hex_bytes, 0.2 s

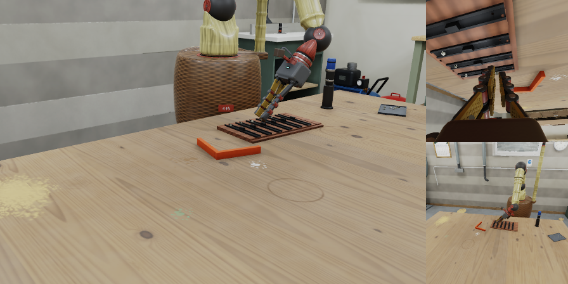R 160 321 1231, -56 78 -27, 42 -1 -91, 7. Base. Camera 389, 0 32 95, 100 -2 0

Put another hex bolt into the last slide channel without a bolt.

94E6967268189C97FBF27800800800
